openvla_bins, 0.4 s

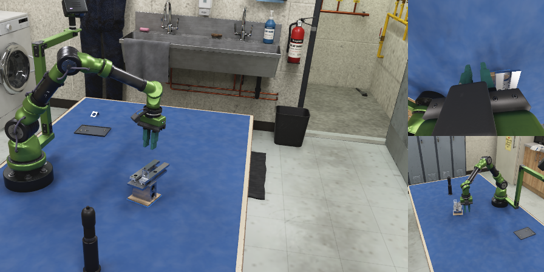R -207 32 1563, -13 90 41, 89 29 -36, 22. Camera 832, 6 -90 -42

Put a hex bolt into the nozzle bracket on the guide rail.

104 109 192 126 123 131 60
